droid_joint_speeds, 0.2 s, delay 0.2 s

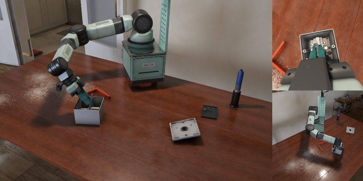R joints 5 98 84 79 -61 82 -93, 361 317 95, -55 19 -81, 31 95 1, 8. Camera 419 1519 820, -21 -85 -49, -97 24 1

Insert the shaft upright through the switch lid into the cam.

[-0.04, -0.01, 0.01, -0.09, 0.02, 0.03, -0.04, 1.00]
